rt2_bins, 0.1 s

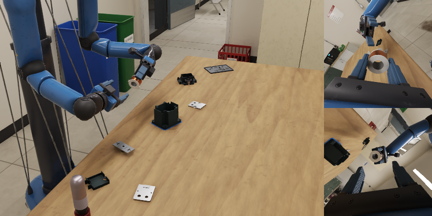R 351 -88 192, -1 99 -13, -83 6 56, 70. L 360 52 178, 6 -97 -25, -55 18 -81, 48. Base. Camera 982 -1131 737, -35 82 -46, 92 39 -2

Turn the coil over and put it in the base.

0 128 135 129 135 126 127 65 126 120 132 116 124 126 153 128 128 128
